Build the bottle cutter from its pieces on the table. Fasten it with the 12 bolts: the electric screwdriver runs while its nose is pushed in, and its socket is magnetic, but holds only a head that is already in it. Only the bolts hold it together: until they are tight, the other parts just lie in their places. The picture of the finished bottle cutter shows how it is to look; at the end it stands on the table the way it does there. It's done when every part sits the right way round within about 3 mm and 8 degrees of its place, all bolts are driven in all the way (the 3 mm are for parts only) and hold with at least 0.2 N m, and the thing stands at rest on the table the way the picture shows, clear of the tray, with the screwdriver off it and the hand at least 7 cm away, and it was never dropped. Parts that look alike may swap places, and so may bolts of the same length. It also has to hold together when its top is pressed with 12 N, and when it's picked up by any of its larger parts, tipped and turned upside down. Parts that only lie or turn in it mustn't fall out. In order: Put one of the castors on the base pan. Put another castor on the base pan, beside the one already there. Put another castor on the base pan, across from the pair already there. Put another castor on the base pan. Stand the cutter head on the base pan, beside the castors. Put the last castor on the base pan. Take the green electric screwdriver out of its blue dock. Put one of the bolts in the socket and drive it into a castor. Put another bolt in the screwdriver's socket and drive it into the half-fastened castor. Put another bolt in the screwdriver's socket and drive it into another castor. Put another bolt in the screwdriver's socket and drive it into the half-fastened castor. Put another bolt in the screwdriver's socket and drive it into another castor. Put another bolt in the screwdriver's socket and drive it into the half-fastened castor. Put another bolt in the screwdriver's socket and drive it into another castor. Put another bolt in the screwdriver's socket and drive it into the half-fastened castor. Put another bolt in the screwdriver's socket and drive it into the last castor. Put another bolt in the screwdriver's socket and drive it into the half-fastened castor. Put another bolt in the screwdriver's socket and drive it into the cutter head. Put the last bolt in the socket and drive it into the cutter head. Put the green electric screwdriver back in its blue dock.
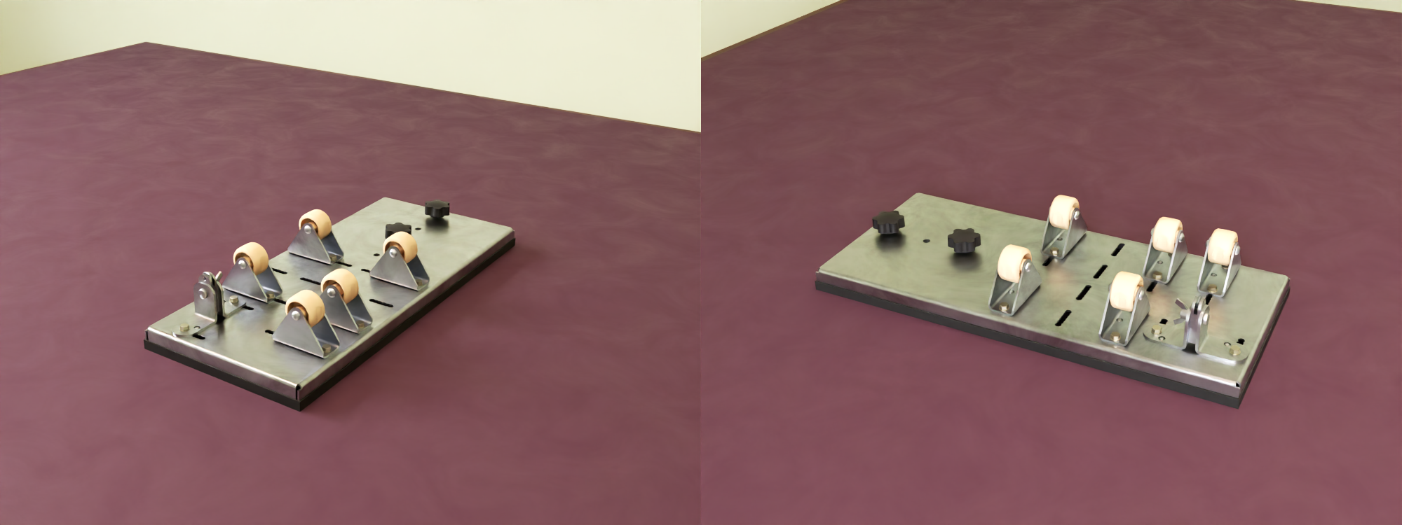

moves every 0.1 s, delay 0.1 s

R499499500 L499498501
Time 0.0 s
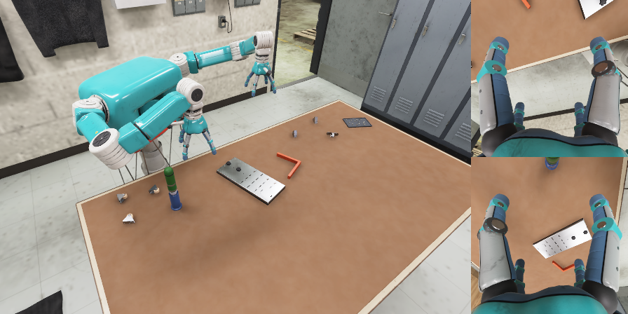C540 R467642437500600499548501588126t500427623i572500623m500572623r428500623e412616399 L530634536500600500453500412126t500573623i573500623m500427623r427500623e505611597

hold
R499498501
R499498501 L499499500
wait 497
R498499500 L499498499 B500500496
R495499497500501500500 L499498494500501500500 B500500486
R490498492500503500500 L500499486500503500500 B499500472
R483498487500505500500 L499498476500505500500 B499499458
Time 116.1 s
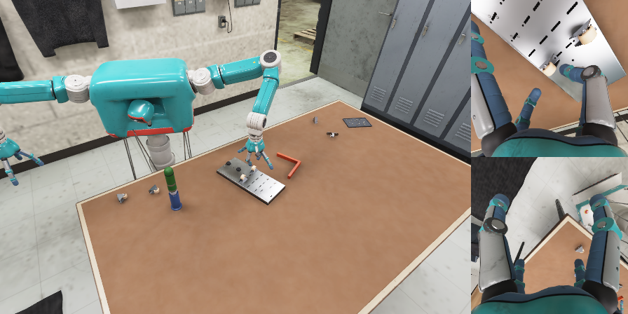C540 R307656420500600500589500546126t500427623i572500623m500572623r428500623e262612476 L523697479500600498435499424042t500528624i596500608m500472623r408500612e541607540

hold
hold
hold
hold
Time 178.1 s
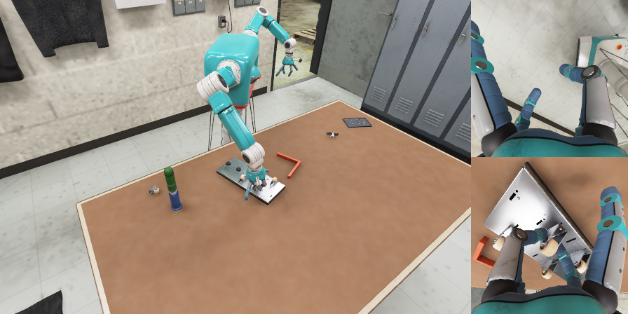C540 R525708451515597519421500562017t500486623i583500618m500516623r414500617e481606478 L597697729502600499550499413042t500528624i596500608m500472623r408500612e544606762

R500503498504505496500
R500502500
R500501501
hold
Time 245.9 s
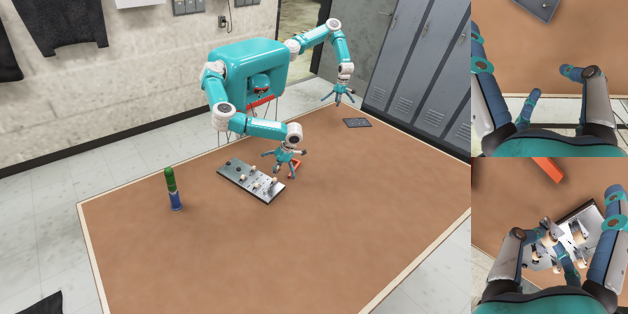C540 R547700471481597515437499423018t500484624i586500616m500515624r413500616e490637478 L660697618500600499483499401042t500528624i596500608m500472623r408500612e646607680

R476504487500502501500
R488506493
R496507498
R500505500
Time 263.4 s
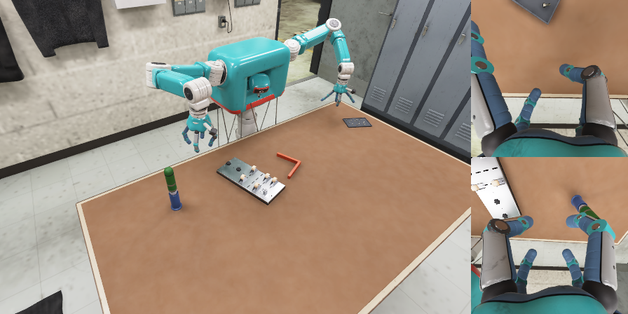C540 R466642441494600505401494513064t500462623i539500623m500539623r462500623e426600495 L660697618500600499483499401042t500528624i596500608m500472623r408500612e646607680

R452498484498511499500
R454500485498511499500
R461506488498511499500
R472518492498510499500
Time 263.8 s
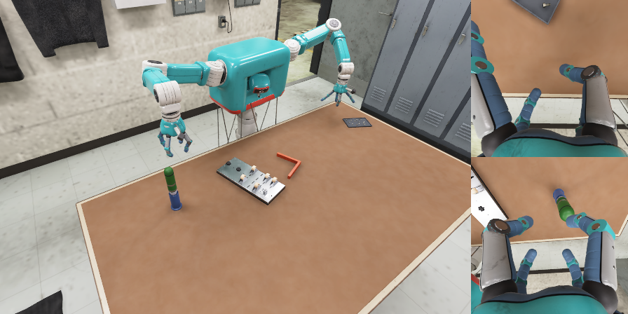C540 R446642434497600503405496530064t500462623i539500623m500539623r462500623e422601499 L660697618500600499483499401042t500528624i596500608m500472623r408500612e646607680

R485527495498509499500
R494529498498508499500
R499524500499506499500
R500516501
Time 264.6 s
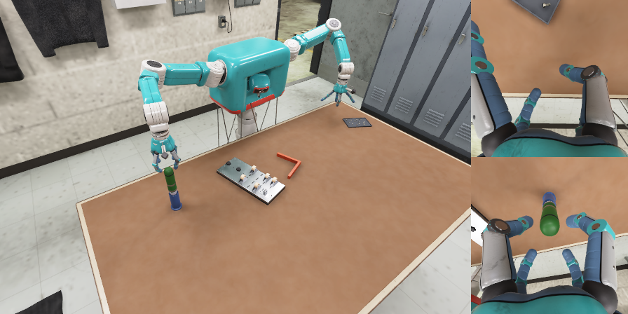C540 R438658431499600501411499545064t500462623i539500623m500539623r462500623e419602500 L660697618501600499483499401042t500528624i596500608m500472623r408500612e646607680

hold
hold
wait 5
R500500500
R500507499
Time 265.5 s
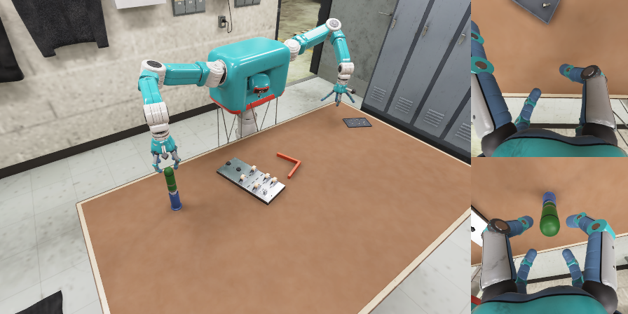C540 R438659431499600500411499545064t500462623i539500623m500539623r462500623e419602500 L660697618501600499483499401042t500528624i596500608m500472623r408500612e646607680

R500515498
R500522498
R499527500
R499529501
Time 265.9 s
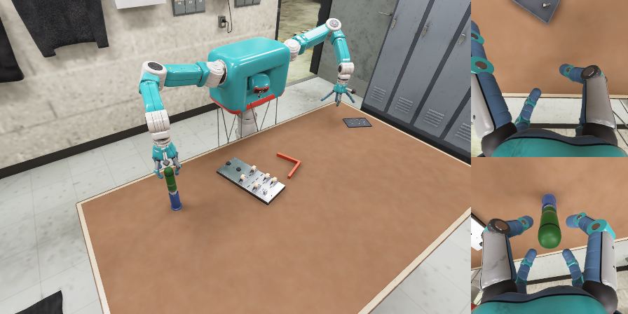C540 R438667431499600501411499545064t500462623i539500623m500539623r462500623e420604499 L660697618501600499483499401042t500528624i596500608m500472623r408500612e646607680

R499529500
R500526500
R500520500
R500512501
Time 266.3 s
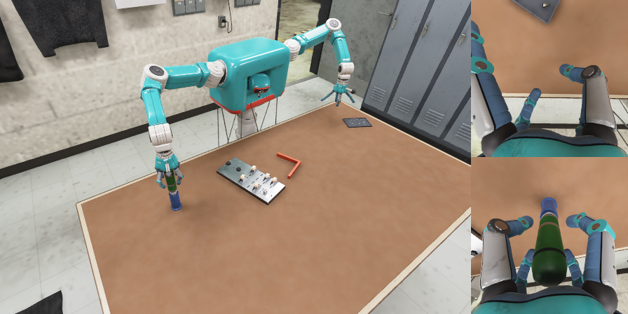C540 R438679431499600501411499545064t500462623i539500623m500539623r462500623e420606498 L660697618501600499483499401042t500528624i596500608m500472623r408500612e646607680

R500506501
R500503501
R500502500
hold
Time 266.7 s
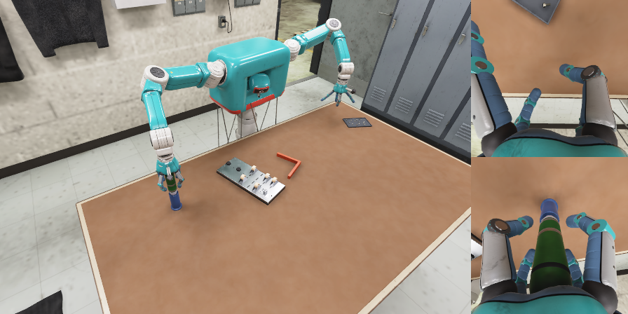C540 R438683431499600501411499545064t500462623i539500623m500539623r462500623e421608497 L660697618501600499483499401042t500528624i596500608m500472623r408500612e646607680

hold
Rt500504500i495500500m500495500r505500500
hold
Rt500504500m500495500r505500500
Rt500504500i495500500m500494500r505500500
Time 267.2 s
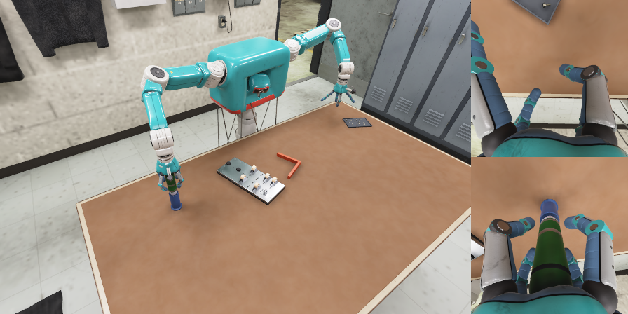C540 R438683431499600501411499545057t500465623i535500623m500535623r465500623e421608497 L660697618501600499483499401042t500528624i596500608m500472623r408500612e646607680

Rt500504500i495500500m500494500r505500500
Rt500504500i495500500m500494500r505500500
Rt500504500i495500500m500494500r505500500
Rt500504500i495500500m500494500r505500500
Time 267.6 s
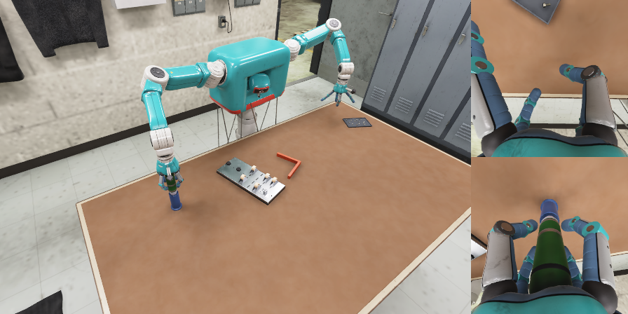C540 R438683431499600501411499545046t500470623i530500623m500529623r470500623e421608497 L660697618501600499483499401042t500528624i596500608m500472623r408500612e646607680

Rt500504500i495500500m500494500r505500500
Rt500504500i495500500m500494500r505500500
Rt500504500i495500500m500494500r505500500
Rt500504500i495500500m500494500r505500500
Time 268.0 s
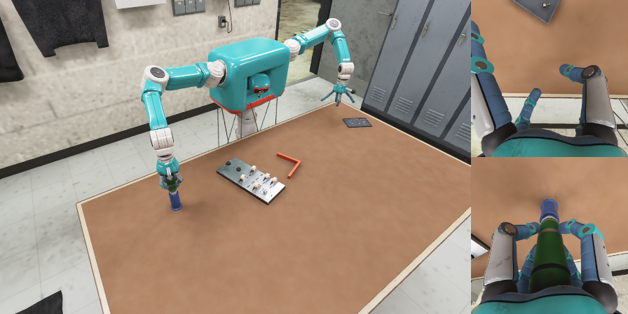C540 R438683431499600501411499545035t500474623i525500623m500523624r476500623e421608497 L660697618501600499483499401042t500528624i596500608m500472623r408500612e646607680

Rt500504500i501500500m500499499r505500500
Rt500499500i499500500m500497499r501500500
Rt500514493i478500489m500477487r521500489
Rt500526484i462500474m500461472r536500474
Rt500533477i455500462m500455459r543500461
Ri457500463m500456460r542500462
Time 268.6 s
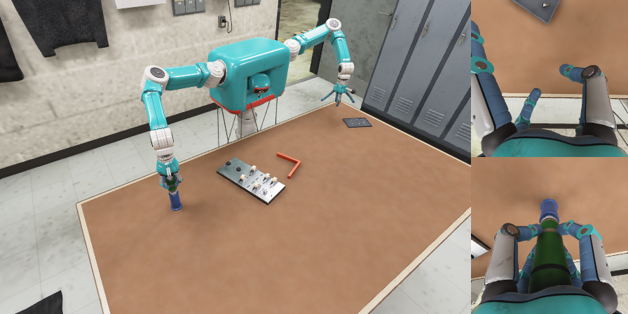C540 R438683431499600501411499545029t500478622i522500623m500520623r480500623e421608497 L660697618501600499483499401042t500528624i596500608m500472623r408500612e646607680

Rm500456461r541500463
Rt500531479
hold
hold
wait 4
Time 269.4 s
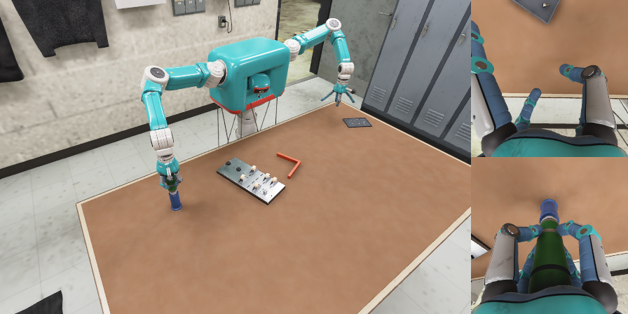C540 R438683431499600501411499545028t500478622i522500622m500520623r481500622e421608497 L660697618501600499483499401042t500528624i596500608m500472623r408500612e646607680

hold
hold
hold
hold
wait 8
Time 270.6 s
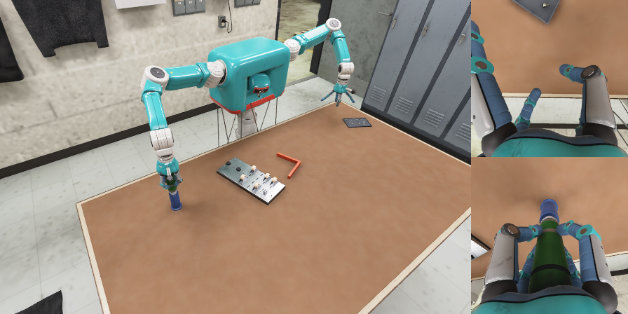C540 R438683431499600501411499545028t500479622i522500622m500520623r481500622e421608497 L660697618501600499483499401042t500528624i596500608m500472623r408500612e646607680

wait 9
Rm501457462
Rm501457462
Rm501457462
Rm501457462
Rm501457462 Lr497500497
Rm501457462 Lt500503501m500497501
Rm501457462 Lt500514503m500486503
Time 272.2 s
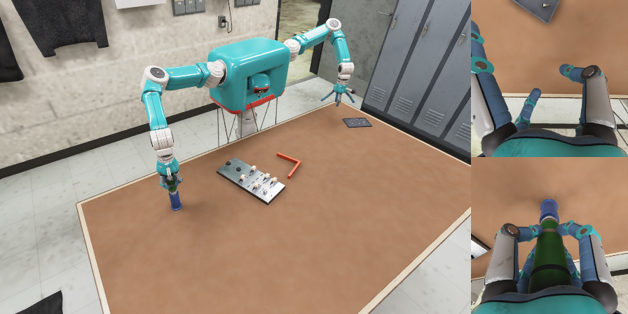C540 R438683431499600501411499545028t500479622i522500622m500520623r481500622e421608497 L660697618501600499483499401042t500528624i596500608m500472623r408500612e646607680

Rm501457462 Lt500528503m500470503
Rm501457462 Lt500538499m500461499
Rm501457462 Lt500530497m500467497
Rm501457462 Lt500519496m500480496
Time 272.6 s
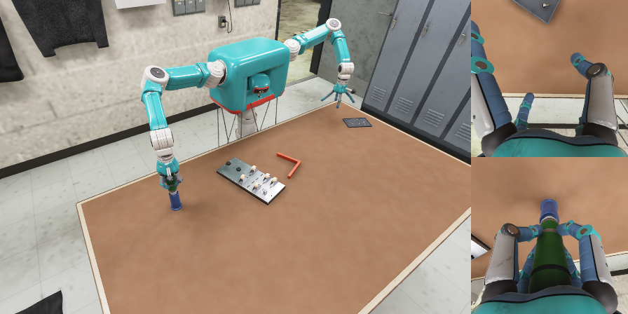C540 R438683431499600501411499545028t500479622i522500622m500520623r481500622e421608497 L660697618501600499483499401093t500553627i596500608m500447627r408500613e646607680

Rm501457462r541501463
Rm501457462r541501463
Rm501457462r541501463
Rm501457462r541501463
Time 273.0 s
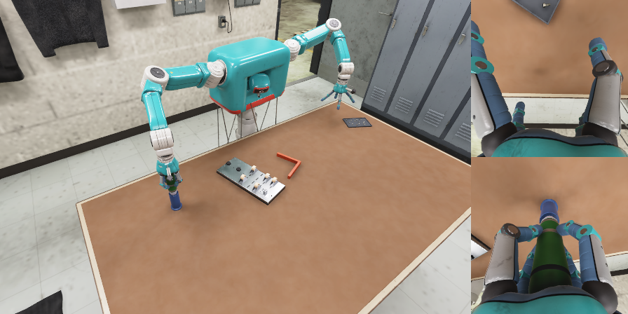C540 R438683431499600501411499545028t500479622i522500622m500520623r481500622e421608497 L660697618501600499483499401126t500572623i596500608m500428624r408500613e646607680

Rm501457462r541501463
Rm501457462r541501463
Rm501457462r541501463 Lt500499500m500501500r495500496
R500492500m501457462r541501463 L500499500500499500500t500490500m500509500
R499482500m501457462r541501463 L502500499500496500500t500488500m500511500
R499471500m501457462r541501463 L504500499500494500500t500489500m500511500
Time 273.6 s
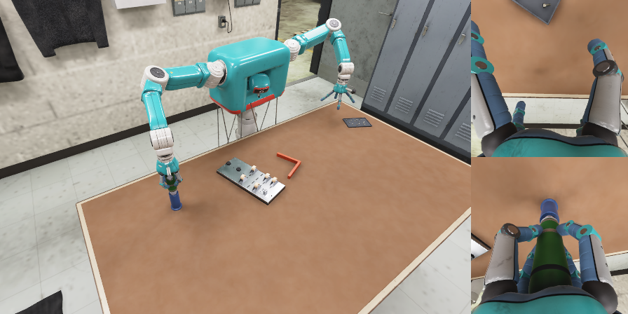C540 R438682431499600501411499545028t500478622i522500622m500520623r481500622e421608497 L660697618501600499484499401121t500567624i596500608m500433624r405500610e646607680

R500461501m501457462r541501463 L505500499500492500500t500492499m500510499
R500458501i457501463m501457462r541501463 L505501498500490500500t500494500m500510500
R500458501i457501463m501457462r541501463 L506502496500489500500t500495500m500511500
R501460502i457501463m501457462r541501463 L508502496500487500500t500494500m500511500
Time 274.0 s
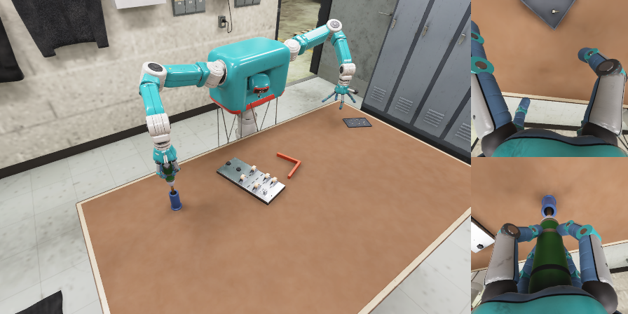C540 R438667431499600500411499545028t500478622i522500622m500520623r481500622e420604499 L662698617501600499497499400097t500556623i596500608m500446623r404500609e647608679

R503462502i457501463m501457462r541501463 L509502495500485500500t500493500m500511499
R511470506501502499500i457501463m501457462r541501463 L510502495500484500500t500493500m500511495
R524481513503504497500i457501463m501457462r541501463 L510503494500483500500t500493500m500512492
R536490519505506496500i457501463m501457462r541501463 L511503494500482500500t500493499m500513489
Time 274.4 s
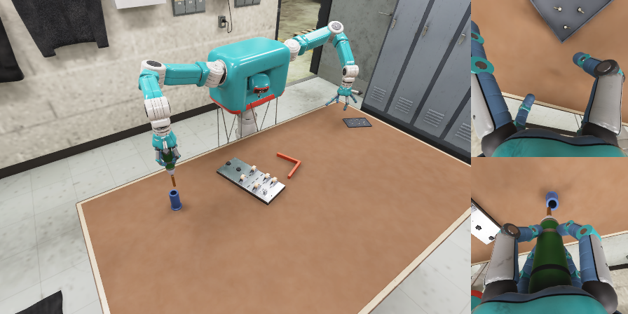C540 R442653432500600501412499547028t500478622i522500622m500520623r481500622e419602500 L666700614500600499520499402076t500548623i596500608m500459621r404500609e649609676

R543496522506507496500i457501463m501457462r541501463 L511503495499481500500t500493497m500512492
R546499524507508496500i457501463m501457462r541501463 L511503495499481500500t500491494m500511495
R545500524507508496500i457501463m501457462r541501463 L511503494500482500500t500489491m500510498
R545500524507507496500i457501463m501457462r541501463e507498494 L511503494500482500500t500488491m500513499
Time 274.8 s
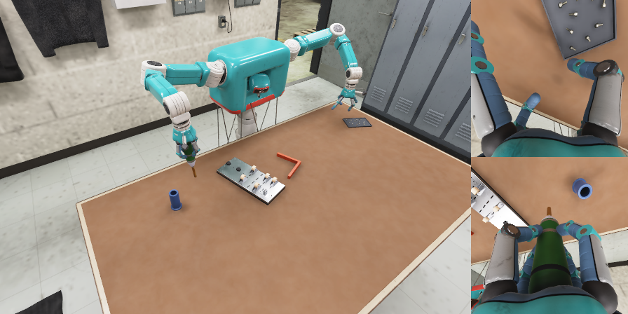C540 R460653442506599510417500556028t500478622i522500622m500520623r481500622e420602499 L671702612500600499546499411052t500538619i596500608m500473612r404500609e651612673

R545500525508507496500i457501463m501457462r541501463 L511503495500481500500t500490494m500512500
R545499525508508496500i457501463m501457462r541501463 L511504495500481500500t500492497m500510500
R544500525507508496500i457501463m501457462r541501463 L512504495500482500500t500494499m500505500
R545499525507507497500i457501463m501457462r541501463 L512503494500482500500t500495499m500504499
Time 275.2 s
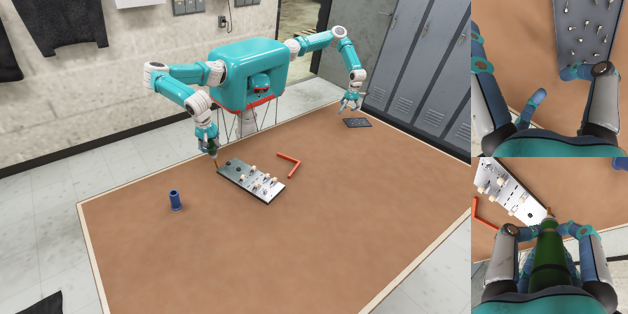C540 R480654453514597520424497565028t500478622i522500622m500520623r481500622e424602496 L676704609500600499569499428027t500526612i596500608m500486612r404500609e653614669

R545499526508507497500i457501463m501457462r541501463 L511502494500481500500t500496500m500502500
R545499525508507497500i457501463m501457462r541501462 L511503494500481500500t500489500
R544499525508507497500i457501464m501457463r541501463e517501488 L511503494500482500500t500498500i499500501m500502499
R544499524508507497500i457501463m501457462r541501463 L511503494500482500500t500498499i497500503m500504498r502500502e504503489
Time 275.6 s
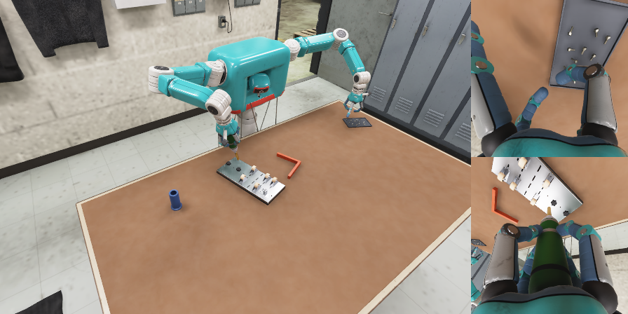C540 R500655464520594529431492572028t500478622i522500622m500520623r481500622e430604491 L681706606500600500587500450016t500518612i596500608m500488611r404500609e655617665

R544498524508507497500i457501463m501457462r541501463e521502487 L511503495500482500500t500500499i495500504r503500503
R544499524508507498500i457501463m501457462r541501463 L510503495500482500500i495500504r504500503e503504490
R544500524509507498500i457501463m502457463r541501463 L509503495500483500500t500499499i496500503r503500503
R545498524509507497500i457501463m502457463r541501463 L511500495500484499500t500499499i495500503r502500502
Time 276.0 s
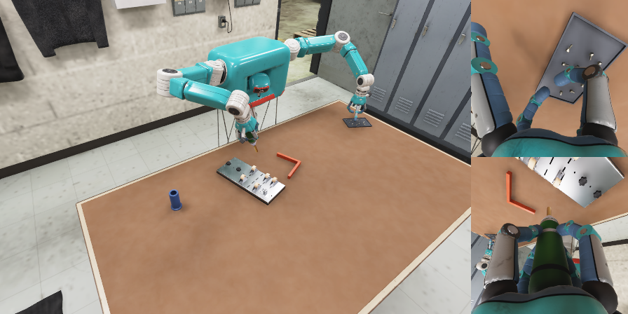C540 R520656474526589538439485578028t500478622i522500622m500519623r481500622e439604485 L686708604500600500597500475012t500517611i591500612m500491610r408500612e656620661

R543500525509507498500i457501463m502457463r541501463 L508504497500486500500i496500503r504500503
R544498525508506499500i457501463m502457463r541501463 L507501496500487500500r502500502
R545499525508506499500i457501463m502457463r541501463 L506501496500489500500i498500501r501500501
R545500524509506498500i457501463m502457463r541501463 L505501497500491500500
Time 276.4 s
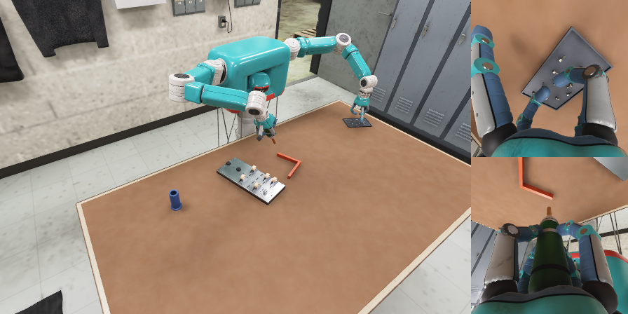C540 R540656485532583546446476581028t500478622i522500622m500519623r481500622e451606480 L690710602500600500600500496012t500517610i588500615m500492610r412500615e657621657

R544499524509506498500i457501463m502457463r541501463 L503501499500494500500i499500501
R544499525509506499500i457501463m502457463r541501463 L502501500500496500500
R544499525509506499500i457501463m502457463r541501463 L501502500
R543499525509506499500i457501463m502457463r541501463 L500502500500499500500
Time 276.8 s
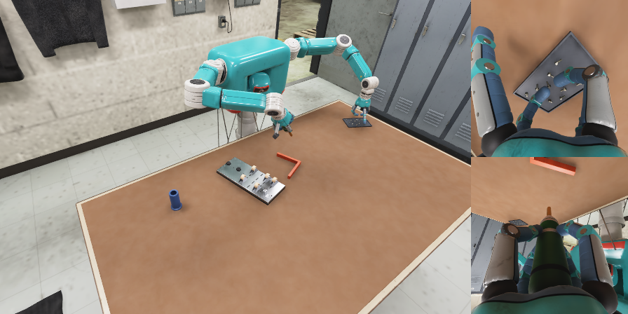C540 R559657496538575554453466581028t500478622i522500622m500519623r481500622e465610476 L691711601499600500600501505012t500517610i587500616m500492610r410500614e658622655

R543499525509506499500i457501463m502457463r541501463 L500501501
R538498523508505499500i457501463m502457463r541501463e533506501 L500501501
R531498518507504499500i457501463m502457463r541501463 L499501501
R521498512505503500500i457501463m502457463r541501463 L499500501
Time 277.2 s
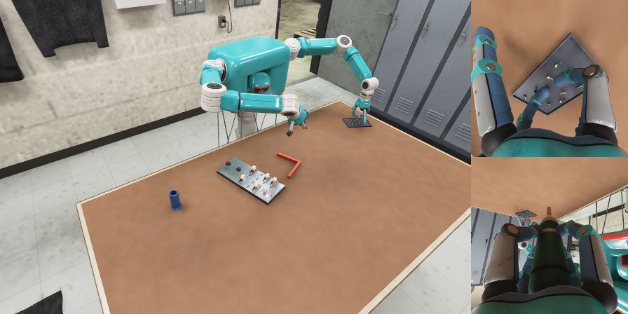C540 R577658506543568560459456580028t500478622i522500622m500519623r481500622e481614476 L691712601499600500600501505012t500517610i586500616m500492610r410500614e658623655

R513499508503502500500i457501463m502457463r541501463 L499500501
R508498505i457501463m502457463r541501463
R504498503501500499500i457501463m502457463r541501463
R501497502i457501463m502457463r541501463 L499499500
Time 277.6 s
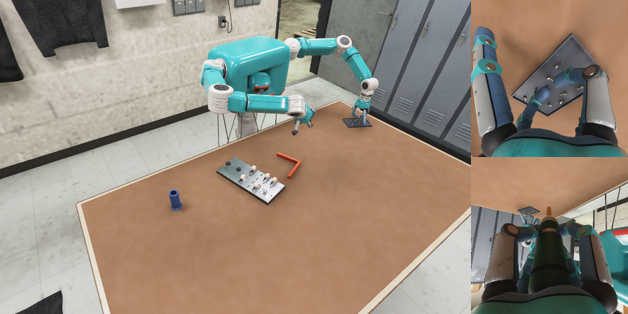C540 R583658509544565561461452579028t500478622i522500622m500519623r481500622e487616477 L691713601499600500600501505012t500517610i586500616m500492610r410500614e658624654

R500498501i457501463m502457463r541501463
Ri457501463m502457463r541501463
Ri457501463m502457463r541501463
Ri457501463m502457463r541501463
Ri457501463m502457463r541501463
Ri457501463m502457463r541501463
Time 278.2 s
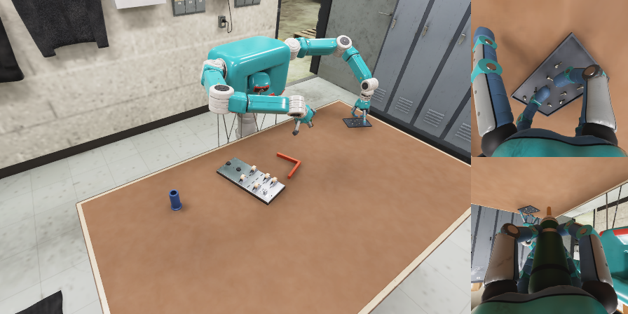C540 R584658509545565562461452578028t500478622i522500622m500519623r481500622e488616477 L691713601499600500600501505012t500517610i586500616m500492610r410500614e658624654

Ri457501463m502457463r541501463
Ri457501463m502457463r541501463
Ri457501463m502457463r541501463
Ri457501463m502457463r541501463
Ri457501463m502457463r541501463
Ri457501463m502457463r541501463
Ri457501463m502457463r541501463
Ri457501463m502457463r541501463
Ri457501463m502457463r541501463
Ri457501463m502457463r541501463
Ri457501463m502457463r541501463
Ri457501463m502457463r541501463
Ri457501463m502457463r541501463
Ri457501462m502457463r541501463
Ri457501462m502457463r541501463
Ri457501462m502457463r541501463
Ri457501462m502457463r541501463
Ri457501462m502457463r541501463
Ri457501462m502457463r541501463
Ri457501462m502457463r541501463
Ri457501462m502457463r541501463
Ri457501462m502457463r541501463
Ri457501462m502457463r541501463
Ri457501462m502457463r541501463
Ri457501462m502457463r541501463
Ri457501462m502457463r541501463
Ri457501462m502457463r541501463 L499499501
Ri457501462m502457463r541501463 L499503499500504501500
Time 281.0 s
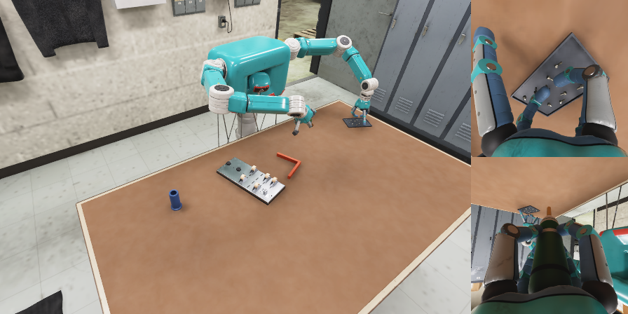C540 R584658509545565562461452578028t500478622i522500622m500519623r481500622e488616477 L691713601499600500600501505012t500517610i586500616m500492610r410500614e658624654

Ri457501462m502457463r541501463 L498508496499508502500
Ri457501462m502457463r541501463 L498509496499507502500
R499497501i457501462m502457463r541501463 L499507498500504501500
Ri457501462m502457463r541501463 L499505500
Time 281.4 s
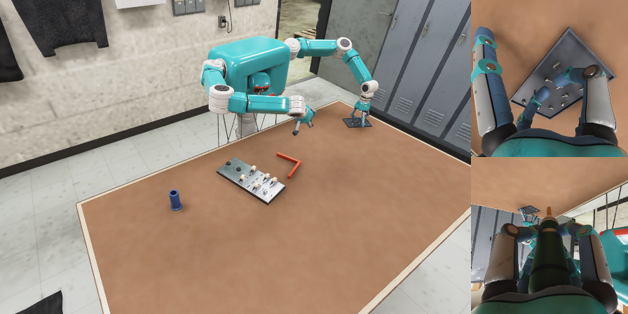C540 R584658509545565562461452578028t500478622i522500622m500519623r481500622e488617477 L691716600497600500600503497011t500517610i586500616m500492610r410500614e658626652

Ri457501462m502457463r541501463 L499505501
Ri457501462m503457463r541501463 L499504501
Ri457501462m503457463r541501463 L499502501
Ri457501462m503457463r541501463 L499501501
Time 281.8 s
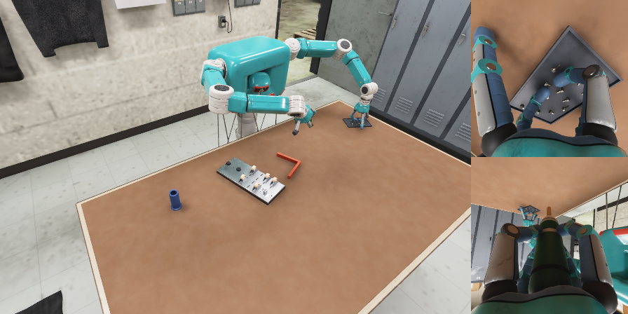C540 R584658509545565562461452578028t500478622i522500622m500519623r481500622e488616477 L691719599497600500600503496011t500517610i587500616m500492610r410500614e658628651

Ri457501462m503457463r541501463
Ri457501462m503457463r541501463
Ri457501462m503457463r541501463 Li499500500
Ri457501462m503457463r541501463
Ri457501462m503457463r541501463 Lt500499500m500504499
Rm503457463r541501463 L499500501t500497499i497500502m500507497r501500501
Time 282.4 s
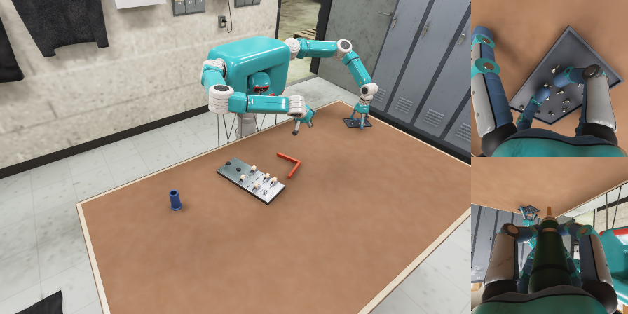C540 R584658509545565562461452578028t500478622i522500622m500519623r481500622e488616477 L691719599497600501600503496011t500517610i587500615m500492610r409500613e658628651

Ri457501461m503457463r541501463 L499501501t500496498i496500503m500508495r503500502
Ri457501461m503457463r541501463 Lt500495498i495500503m500507496r504500503
Ri457501461m503457463r541501463 Lr505500503
Ri457501461m503457463r541501463 Li494500504m500503499r505500504
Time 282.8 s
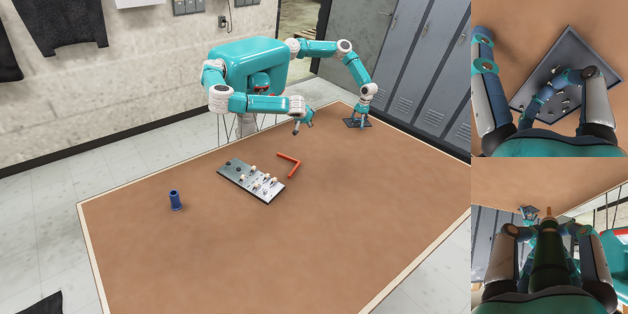C540 R584658509545565562461452578028t500478622i522500622m500519623r481500622e488616477 L691719599497600501600503496000t500513608i588500615m500499606r410500614e658628651

Ri457501461m503457463r541501463 Lt500498500m500503500
Ri457501461m503457463r541501463 Lt500497500r506500504
Ri457501461m503457463r541501463 Lm500503499r505500504
Ri457501461m503457463r541501463 Lt500496499m500504498
Ri457501461m503457463r541501463 Lt500496498m500505498r506500504
Ri457501461m503457463r541501463 Lr505500503
Ri457501461m503457463r541501463 Lm500505497
